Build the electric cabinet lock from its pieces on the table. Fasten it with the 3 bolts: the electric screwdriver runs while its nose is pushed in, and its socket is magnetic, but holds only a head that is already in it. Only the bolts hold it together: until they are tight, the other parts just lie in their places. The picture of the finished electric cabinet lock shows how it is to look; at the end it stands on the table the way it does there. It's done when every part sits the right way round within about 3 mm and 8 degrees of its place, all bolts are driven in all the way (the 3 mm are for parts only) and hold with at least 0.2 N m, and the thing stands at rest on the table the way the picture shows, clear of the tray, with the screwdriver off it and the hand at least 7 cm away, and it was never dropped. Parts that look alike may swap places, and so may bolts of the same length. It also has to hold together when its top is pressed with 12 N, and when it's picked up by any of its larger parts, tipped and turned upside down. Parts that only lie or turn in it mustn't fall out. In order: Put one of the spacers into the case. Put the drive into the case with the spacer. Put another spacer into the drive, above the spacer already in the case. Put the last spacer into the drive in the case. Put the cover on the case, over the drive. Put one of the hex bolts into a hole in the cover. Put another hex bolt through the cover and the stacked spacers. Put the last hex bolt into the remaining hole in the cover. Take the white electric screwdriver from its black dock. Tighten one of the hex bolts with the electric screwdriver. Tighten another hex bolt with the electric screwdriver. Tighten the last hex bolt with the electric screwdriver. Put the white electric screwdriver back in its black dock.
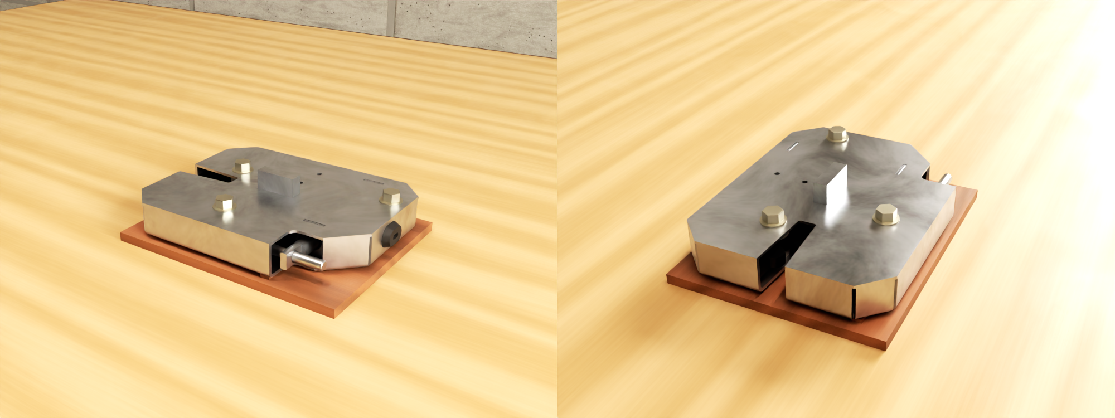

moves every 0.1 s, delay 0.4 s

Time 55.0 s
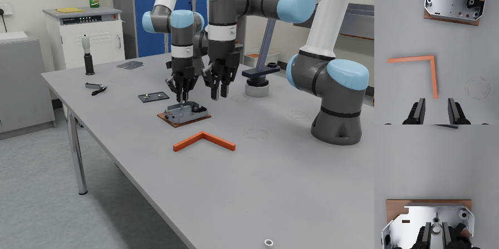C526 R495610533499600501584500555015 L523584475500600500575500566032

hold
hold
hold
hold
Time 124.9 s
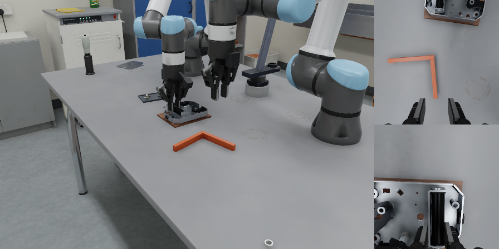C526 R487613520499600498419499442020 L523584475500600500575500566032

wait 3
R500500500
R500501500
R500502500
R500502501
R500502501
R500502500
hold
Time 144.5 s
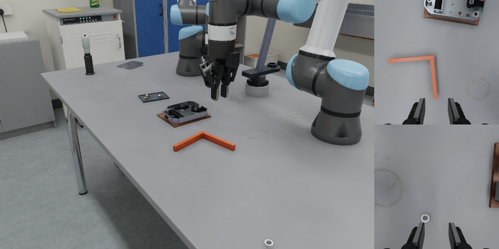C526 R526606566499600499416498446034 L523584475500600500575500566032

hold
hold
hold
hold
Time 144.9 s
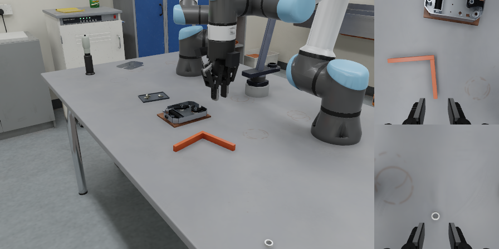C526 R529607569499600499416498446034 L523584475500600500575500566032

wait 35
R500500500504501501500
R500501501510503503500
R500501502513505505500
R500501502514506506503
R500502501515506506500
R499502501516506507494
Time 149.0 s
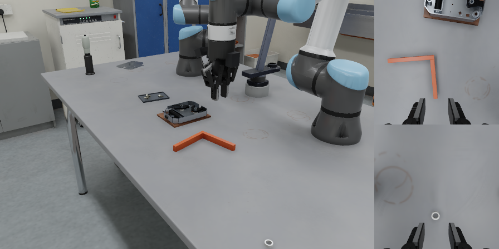C526 R529607569498600501415499447034 L523584475500600500575500566032

R500501501515506507500
R500501501515505507500
R499502501515505507500
R499502501514505507500
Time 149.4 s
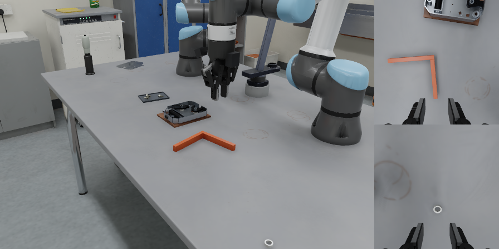C526 R529607569491597522411503454037 L523584475500600500575500566032

R500505502514505508500
R500509501513504508503
R500512501508503505503
R500513501503501501496
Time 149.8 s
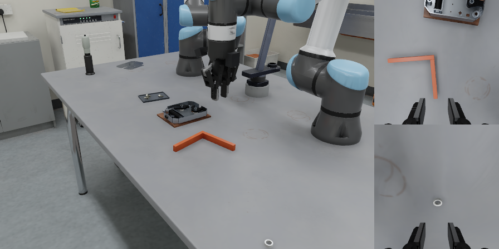C526 R529608570484588544407502462031 L523584475500600500575500566032

R500509500501500500500
hold
R500500500
hold
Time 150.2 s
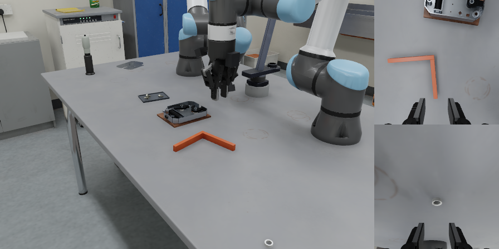C526 R529611570479577560405498468034 L523584475500600500575500566032

hold
hold
hold
hold
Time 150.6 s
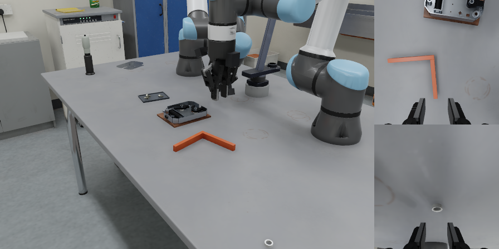C526 R529613570479577560405499468030 L523584475500600500575500566032

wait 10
R500501500500500500503
R500504500500500500503
R500507500500500500497
R499508500
R499508500
R500509500
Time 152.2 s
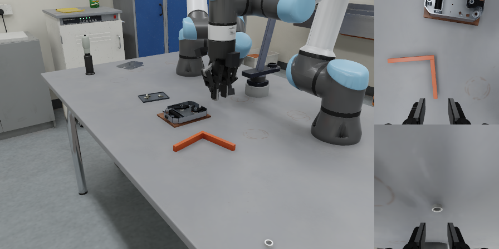C526 R529614570479577560405499468034 L523584475500600500575500566032

R501508500
R500505500
R500501500500500500503
R500500500500500500503
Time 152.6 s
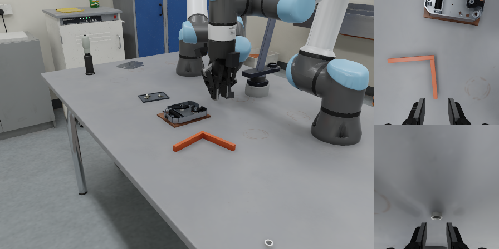C526 R529617571479577560405499468027 L523584475500600500575500566032

R500500500500500500503
R500500500500500500476
hold
hold
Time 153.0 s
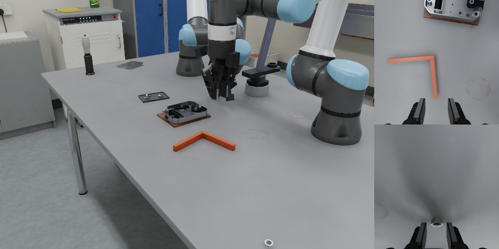C526 R529619570479577561405499468031 L523584475500600500575500566032

hold
hold
hold
hold
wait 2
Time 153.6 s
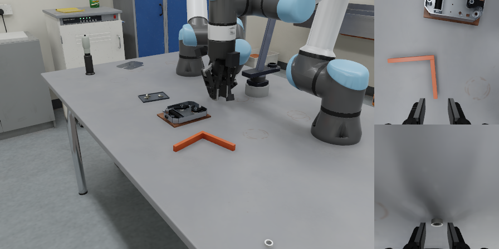C526 R529619570479577560405499468020 L523584475500600500575500566032

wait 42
R500497500
R500486500
R499474498499500498500
R495467495499500493500
R491467492499500488500
R488473489499500484500
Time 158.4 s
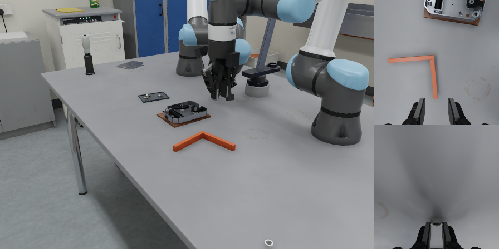C526 R529618570479577561405499468015 L523584475500600500575500566032

R486482487499500483500
R486488487498500482500
R486491487497500482500 L499499502500500501500
R486493487497500482500 L495494508502501505500
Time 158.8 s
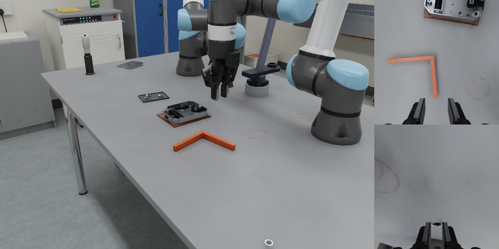C526 R527605568486580558406508468015 L523584475500600500575500566032

R485492487497500481500 L490489515503502509500
R485492487496500482500 L486484521504503512500
R485493486496500482500 L483480525506504515500
R486492487496500482500 L482478527506504516500
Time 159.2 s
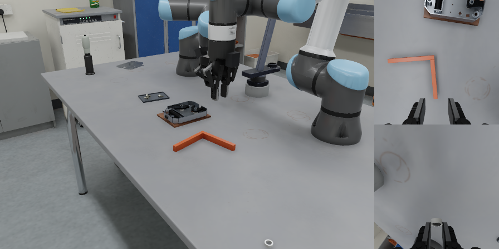C526 R521599563508583556411531467015 L523584476499600500575500566032

R486491488496500482500 L482478527505504517500
R485492487495500482500 L482478527506504517500
R485493487495500482500 L483479527506504517503
R485493487495501482500 L483479527505503517500
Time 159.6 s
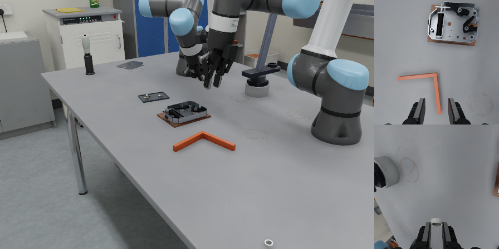C526 R514596557531580551423553464015 L517577484482598507577510563032

R486492487495501482500 L484479527505503517495
R486491487495500482500 L484479528505504518500
R485491487495501482500 L482480528504504518500
R485491487495501482500 L480485527504503516500
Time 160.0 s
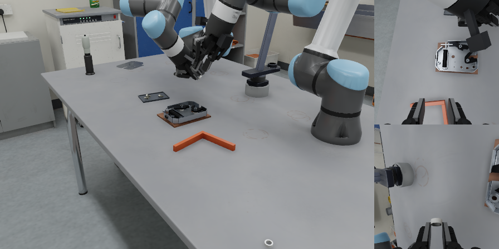C526 R508592552552573545440569459015 L509567496459590516576524560036

R486492487494501482500 L479492525504502514500
R486492487494501482500 L478502520503501510500
R485492487494502482500 L477510515502501506500
R485491487494502482500 L478515511
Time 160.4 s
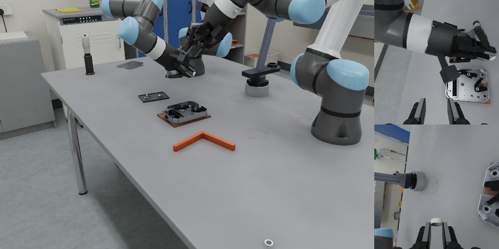C526 R501588546570560539460578453015 L502558508439576523571540558031

R485491487494502482500 L480517508
R485491487494502482500 L485515505
R486491487494502482500 L491511504
R485491487494503482500 L496505502
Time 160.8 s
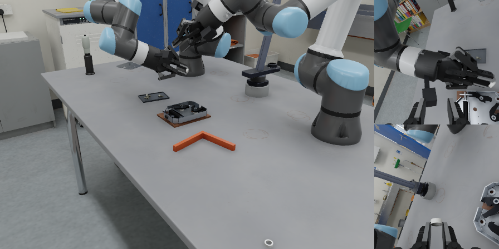C526 R495585540584543533480581445015 L493558517429565527566548558031

R485491487494503482500
R485491488494503482500
R485491487494504482500
R486491487494504482500
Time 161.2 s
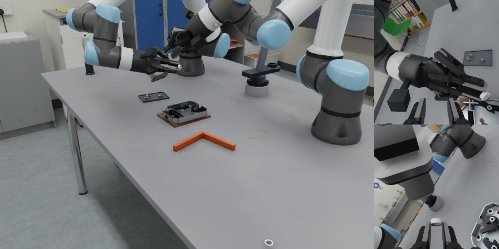C526 R488580534594522527499578437015 L486564520429565528566548558031

R487492488494504483500
R489493490496503487500 L499500500
R492495493498502491500
R497498497499501495500
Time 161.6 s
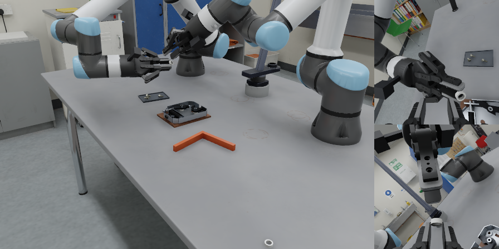C526 R481576529598500520514569429015 L486564520429564528566548558031

hold
hold
hold
hold
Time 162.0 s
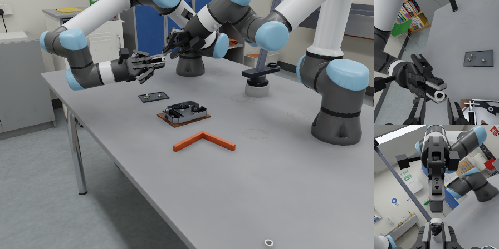C526 R476573524597483516523560424015 L485564520429564528566548558031

hold
hold
hold
hold
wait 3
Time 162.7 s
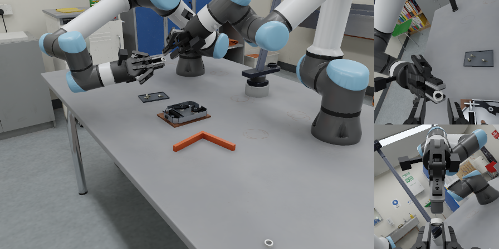C526 R476573524597481516524560423015 L485564520429564528566548558031

hold
L500501500500500500495
L497503502
L494506504500500500494
L493506504
L494505503
L495504502
L496504502
L498503501
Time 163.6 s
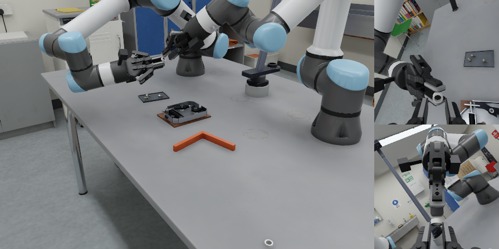C526 R476573524597482516524560423015 L484566521429564528566548558024

L499501500
hold
L500500500500500500482
hold
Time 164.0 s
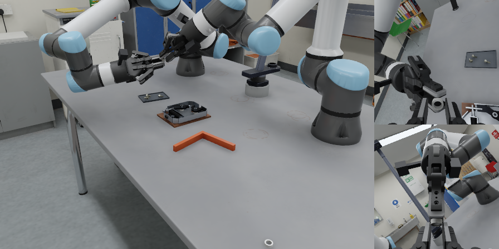C526 R476573524597482516524560423015 L482568522429565528566548558024

hold
R500500500
hold
hold
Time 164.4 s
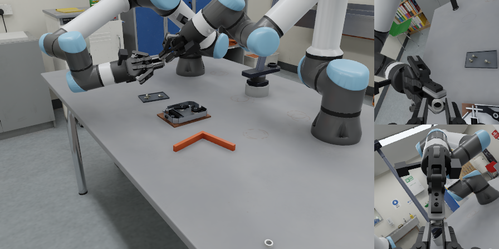C526 R476573524597481516524560423015 L482568522429564528566548558021

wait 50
R500500500500500500514
R500500500500500500511
hold
hold
R495501499 L504497499
R484503498 L512492496500500499500
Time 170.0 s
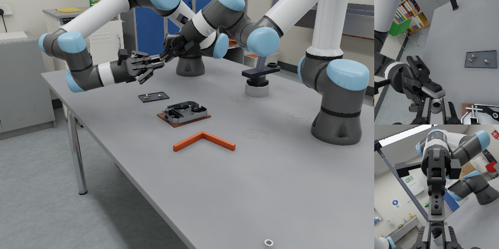C526 R476573524597481516524560423017 L482568522429565528566548558016

R474505497499500501500 L516497497498500495500
R470506497499500505500 L513511503495500488500
R474506501499500510500 L508522508494499483500
R482506506498500514500 L507525510494499482500
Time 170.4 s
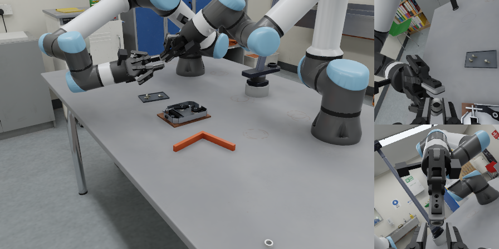C526 R476573524597481516524560423027 L482567522429564528566548558016

R491505509497500516500 L507526511494499483500
R494504510497500518500 L506527510494499483500
R495504511497500519504 L506527510494499482500
R495504511497500519500 L507526511494499482500
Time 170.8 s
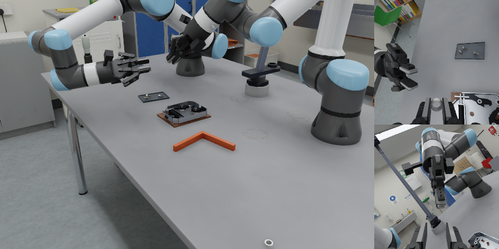C526 R463575523598490516519561423026 L488571523440576524572540556016

R495504511497500518500 L507525511494499483500
R495504511496500519500 L507525511493499483500
R495504511496500519500 L506526510494499483500
R494503511497500519500 L505528509494499484500
